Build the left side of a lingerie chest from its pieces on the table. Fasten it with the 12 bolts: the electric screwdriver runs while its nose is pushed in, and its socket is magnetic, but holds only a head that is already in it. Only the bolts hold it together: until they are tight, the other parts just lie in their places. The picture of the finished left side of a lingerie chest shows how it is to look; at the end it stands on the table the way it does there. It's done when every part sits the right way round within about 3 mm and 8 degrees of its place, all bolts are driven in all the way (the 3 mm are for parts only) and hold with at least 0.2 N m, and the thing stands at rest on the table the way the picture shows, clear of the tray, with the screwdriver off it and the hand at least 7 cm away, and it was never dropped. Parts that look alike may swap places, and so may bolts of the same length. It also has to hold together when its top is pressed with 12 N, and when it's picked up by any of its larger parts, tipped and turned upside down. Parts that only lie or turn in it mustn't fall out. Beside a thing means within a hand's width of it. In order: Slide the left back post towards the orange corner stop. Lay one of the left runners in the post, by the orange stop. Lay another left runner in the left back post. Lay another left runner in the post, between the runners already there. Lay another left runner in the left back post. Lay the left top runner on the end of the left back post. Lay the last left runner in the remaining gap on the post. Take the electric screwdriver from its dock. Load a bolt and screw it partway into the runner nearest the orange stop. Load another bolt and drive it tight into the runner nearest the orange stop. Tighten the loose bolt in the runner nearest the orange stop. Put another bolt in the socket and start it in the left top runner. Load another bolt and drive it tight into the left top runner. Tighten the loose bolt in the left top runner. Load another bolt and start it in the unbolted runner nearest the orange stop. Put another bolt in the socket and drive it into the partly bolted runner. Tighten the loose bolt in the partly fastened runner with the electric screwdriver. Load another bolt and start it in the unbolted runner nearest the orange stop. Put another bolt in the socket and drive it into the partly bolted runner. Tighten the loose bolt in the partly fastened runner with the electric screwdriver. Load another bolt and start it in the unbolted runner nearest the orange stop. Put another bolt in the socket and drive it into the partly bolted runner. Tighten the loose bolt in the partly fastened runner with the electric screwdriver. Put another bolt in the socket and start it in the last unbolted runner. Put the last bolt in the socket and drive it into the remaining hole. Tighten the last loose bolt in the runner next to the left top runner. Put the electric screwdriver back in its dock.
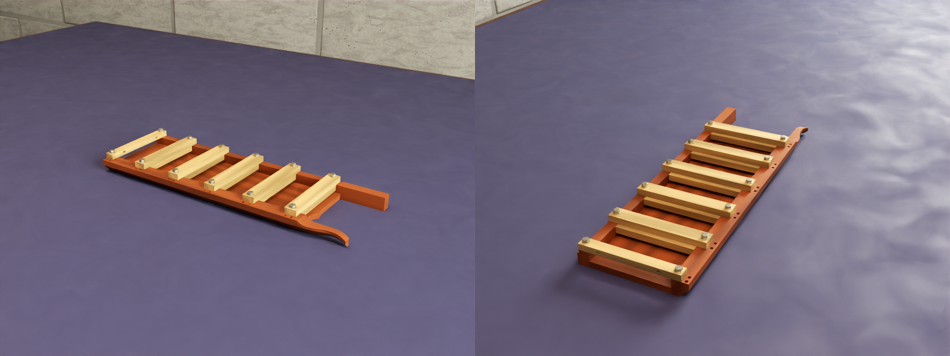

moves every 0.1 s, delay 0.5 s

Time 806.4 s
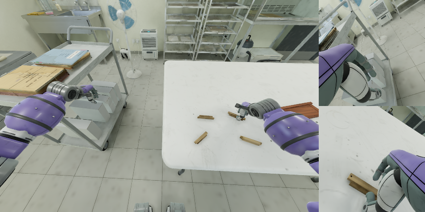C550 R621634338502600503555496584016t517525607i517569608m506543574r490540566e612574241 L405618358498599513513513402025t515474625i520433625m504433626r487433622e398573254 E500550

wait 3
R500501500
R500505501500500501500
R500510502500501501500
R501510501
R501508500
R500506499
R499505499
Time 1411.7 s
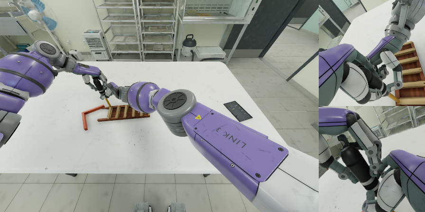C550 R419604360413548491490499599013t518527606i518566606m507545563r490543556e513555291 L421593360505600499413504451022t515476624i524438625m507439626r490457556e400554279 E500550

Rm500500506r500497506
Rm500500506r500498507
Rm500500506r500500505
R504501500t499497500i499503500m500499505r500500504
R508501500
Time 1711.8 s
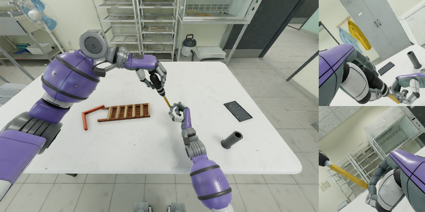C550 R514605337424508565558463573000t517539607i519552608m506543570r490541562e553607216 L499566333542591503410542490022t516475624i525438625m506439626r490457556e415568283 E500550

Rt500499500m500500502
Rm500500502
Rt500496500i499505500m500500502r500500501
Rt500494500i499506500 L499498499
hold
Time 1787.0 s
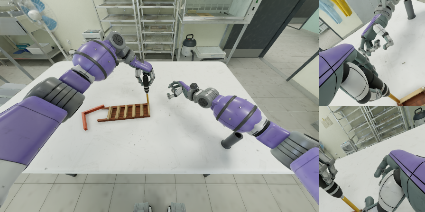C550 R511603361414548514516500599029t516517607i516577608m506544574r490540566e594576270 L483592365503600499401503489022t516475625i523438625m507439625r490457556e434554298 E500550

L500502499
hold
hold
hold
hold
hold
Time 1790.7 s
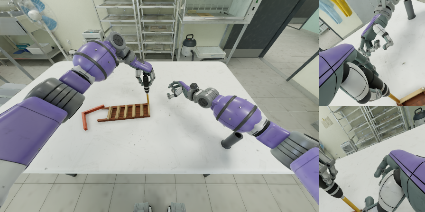C550 R511603361414548514516500599029t516517607i516577608m506544574r490540566e594576270 L484593365503600500401503489022t516475624i524438625m507439625r490457556e433555298 E500550

L500505500
L500505500
hold
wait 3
L500502500
L500500500t502478494
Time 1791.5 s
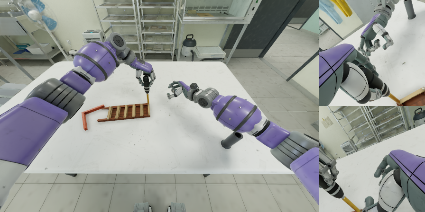C550 R511601362413548513515500599029t516517607i516577608m506544574r490540566e594574271 L483591366503600500401503489022t516475624i525438625m507439625r490457556e433553298 E500550

L500499500
hold
hold
hold
hold
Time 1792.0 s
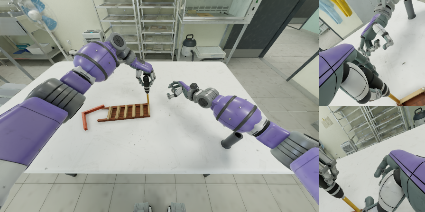C550 R511601362413548513515500599029t516517607i516577608m506544574r490540566e594574271 L483590366503600500401503489022t515475624i525438625m507439625r490457556e433553299 E500550

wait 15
Lt503478494
hold
hold
Lm499511496
hold
Lt501477493
Li498510496
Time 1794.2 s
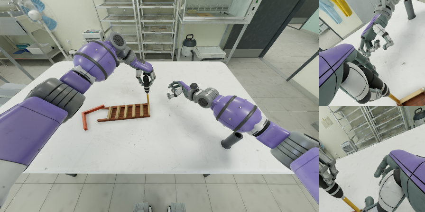C550 R511601362413548513515500599029t516517607i516577608m506544574r490540566e594574271 L483590366503600500401503489022t516475625i525438625m507439625r490457556e433553298 E500550

hold
hold
hold
hold
L499502500
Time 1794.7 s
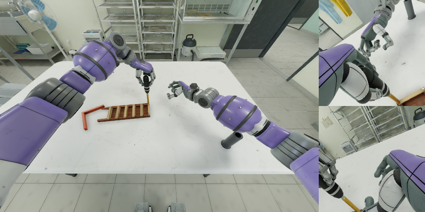C550 R511601362413548513515500599029t516517607i516577608m506544574r490540566e594574271 L483590366503600500401503489022t517475625i525438625m507439626r490457556e433553298 E500550

L499503500
L500504500
L500505500
L500505500
hold
L500505500t500478494
hold
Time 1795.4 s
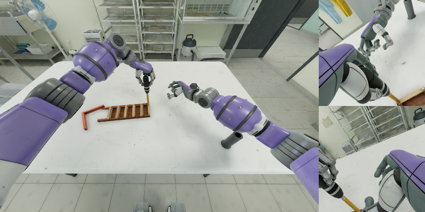C550 R511601362413548513515500599029t516517607i516577608m506544574r490540566e594574271 L483591366503600500401503489022t517475624i525438625m507439626r490457556e433553298 E500550

hold
hold
L499501500
L499498501
L500497501
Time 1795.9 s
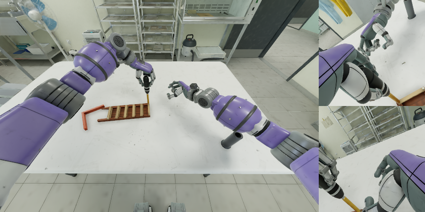C550 R511601362413548513515500599029t516517607i516577608m506544574r490540566e594574271 L483591366503600500401503489022t516475624i525438625m507439626r490457556e433553298 E500550

hold
hold
Lm499511495
hold
hold
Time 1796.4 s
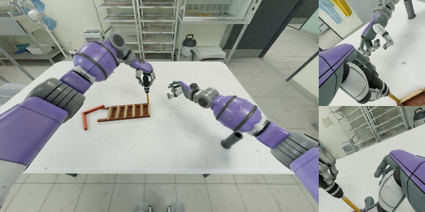C550 R511601362413548513515500599029t516517607i516577608m506544574r490540566e594574271 L483590366503600500401503489022t516475625i525438625m507439626r490457556e433553299 E500550

hold
hold
hold
hold
Lt502478493
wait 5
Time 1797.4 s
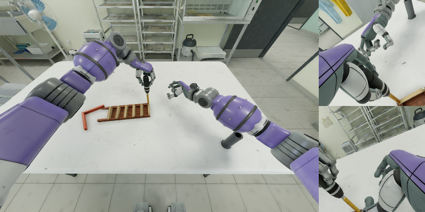C550 R511603361414548514516500599029t516517607i516577608m506544574r490540566e594576270 L484593365503600500401503489022t516475625i525438625m506439626r490457556e434555298 E500550

hold
hold
hold
hold
Lt501478494
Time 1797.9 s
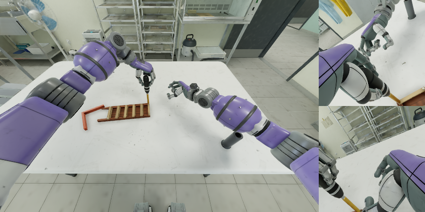C550 R511603361414548514516500599029t516517607i516577608m506544574r490540566e594576270 L484593365503600500401503489022t516475624i525438625m506439626r490457556e434555298 E500550

hold
hold
hold
hold
hold
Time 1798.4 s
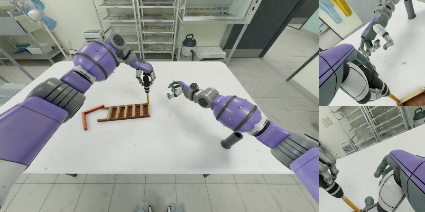C550 R511603361414548514516500599029t516517607i516577608m506544574r490540566e594576270 L484593365503600500401503489022t516475624i525438625m506439626r490457556e434555298 E500550

hold
hold
hold
hold
hold
Li498509497
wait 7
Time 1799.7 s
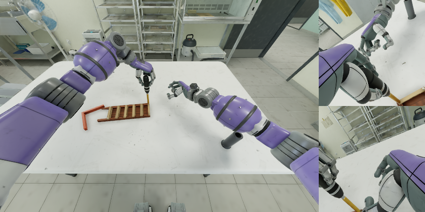C550 R511603361414548514516500599029t516517607i516577608m506544574r490540566e594576270 L484593365503600500401503489022t516475624i524438625m506439626r490457556e434555298 E500550

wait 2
R499500500
R490500502 L500500500
R479501503 L500501500
R467501504e475510511
R461501505500500499500
R459501506
R461502506
R466500505
